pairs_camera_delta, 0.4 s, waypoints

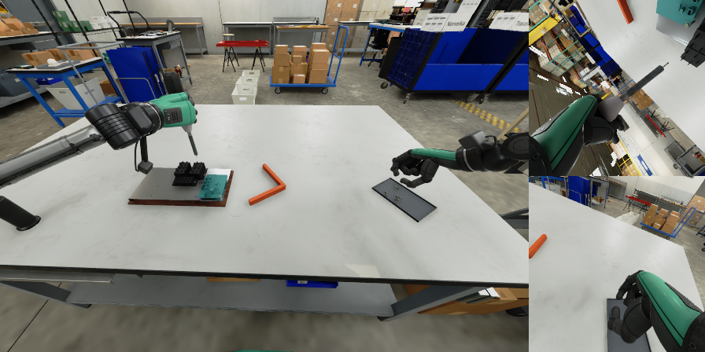R 380 11 504, -35 70 62, -9 -69 72, 5, tips 17 32 107, 18 61 108, 6 43 74, -10 40 66, -22 39 59. L -239 -193 505, -36 -55 76, -93 12 -35, 0, tips 16 -63 116, 22 -47 118, 4 -32 116, -10 -37 73, -23 -36 71. Base. Head 2 29. Camera 434, -1 -73 -69

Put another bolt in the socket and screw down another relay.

R: position x=+48 y=+26 z=+21 rotation rx=+1.6 ry=+16.1 rz=-11.6 grip=+1 thumb thumb_x=+0 thumb_y=+0 thumb_z=+0 index index_x=+0 index_y=+0 index_z=+0 middle middle_x=+0 middle_y=+0 middle_z=+0 ring ring_x=+0 ring_y=+0 ring_z=+0 little little_x=+0 little_y=+0 little_z=+0 | L: position x=-89 y=+1 z=+24 rotation rx=-1.3 ry=-5.7 rz=-5.3 grip=+1 thumb thumb_x=+8 thumb_y=-10 thumb_z=-6 index index_x=-3 index_y=+11 index_z=-6 middle middle_x=+0 middle_y=-1 middle_z=+1 ring ring_x=+0 ring_y=-3 ring_z=-7 little little_x=+2 little_y=-3 little_z=-11 | base forward=+0 left=+0 turn_left=+0.0
